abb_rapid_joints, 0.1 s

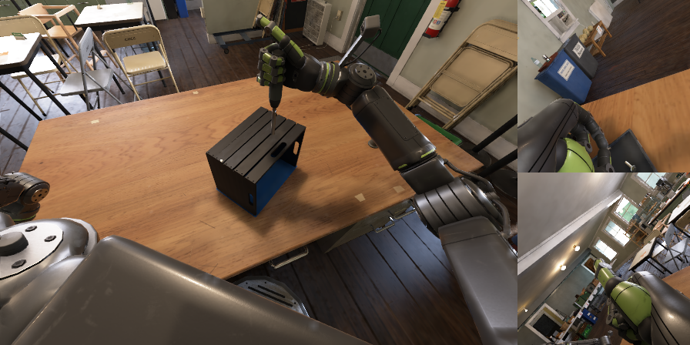R joints 69 6 -57 69 147 -54 14, 437 169 432, -80 59 11, 60 79 13, 0, tips 64 95 80, 22 35 62, 5 32 57, -11 29 54, -28 42 70. L joints 64 106 -118 84 71 -76 149, 2 711 26, -17 6 -98, 92 -34 -18, 0, tips 17 -38 106, 19 -51 108, 6 -44 67, -10 -41 60, -21 -40 55. Torso joints 404. Base. Camera 91 29 603, 56 20 -81, 35 -94 0
T_ROB_R: MoveAbsJ [69.2,6.3,-56.9,69.2,146.5,-54.1,13.7], vmax, fine, tool0;
T_ROB_R: g_MoveTo 0.0;
T_ROB_R: Set_thumb [64.4,95.0,80.0];
T_ROB_R: Set_index [21.7,34.8,62.5];
T_ROB_R: Set_middle [5.5,32.0,57.2];
T_ROB_R: Set_ring [-11.3,29.2,53.6];
T_ROB_R: Set_little [-28.3,42.2,69.7];
T_ROB_L: MoveAbsJ [63.9,105.7,-117.6,84.1,71.4,-76.3,149.1], vmax, fine, tool0;
T_ROB_L: g_MoveTo 0.0;
T_ROB_L: Set_thumb [17.5,-38.3,105.7];
T_ROB_L: Set_index [19.3,-51.3,107.6];
T_ROB_L: Set_middle [6.3,-43.8,67.3];
T_ROB_L: Set_ring [-9.8,-41.1,60.3];
T_ROB_L: Set_little [-21.1,-40.2,54.6];
Set_torso [403.5];
Set_base [0.0,0.0,0.0];

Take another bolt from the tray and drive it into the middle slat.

T_ROB_R: MoveAbsJ [69.3,6.4,-57.0,69.2,146.4,-54.2,13.7], vmax, fine, tool0;
T_ROB_R: Set_thumb [63.9,95.2,80.0];
T_ROB_R: Set_index [21.7,35.7,61.7];
T_ROB_R: Set_middle [5.4,35.3,56.1];
T_ROB_R: Set_ring [-11.5,31.8,51.0];
T_ROB_R: Set_little [-28.3,42.2,68.5];
T_ROB_L: MoveAbsJ [65.4,107.9,-114.9,86.1,70.1,-79.4,146.6], vmax, fine, tool0;
T_ROB_L: Set_thumb [17.4,-39.0,105.4];
T_ROB_L: Set_index [19.9,-49.7,106.4];
T_ROB_L: Set_middle [6.3,-43.7,67.2];
T_ROB_L: Set_ring [-9.9,-40.7,60.4];
T_ROB_L: Set_little [-20.7,-39.9,54.9];
Set_torso [404.6];
Set_base [0.1,-0.1,0.0];
